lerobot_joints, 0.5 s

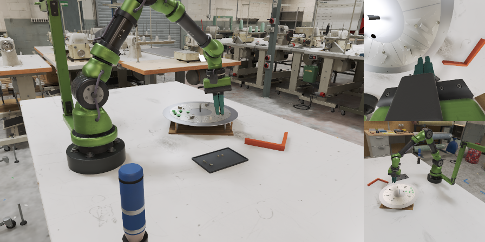R joints 1 28 1 100 -27 56 -64, 450 -35 93, 8 -14 -99, 83 -54 15, 6. Camera -172 -743 401, 51 79 -35, 84 -54 1
{"j1.pos": 1.2, "j2.pos": 28.0, "j3.pos": 1.1, "j4.pos": 99.9, "j5.pos": -26.6, "j6.pos": 55.7, "j7.pos": -64.1, "grip.pos": 7}

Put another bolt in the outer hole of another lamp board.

{"j1.pos": 6.6, "j2.pos": 31.7, "j3.pos": 5.2, "j4.pos": 94.5, "j5.pos": -20.1, "j6.pos": 63.1, "j7.pos": -73.4, "grip.pos": 0}
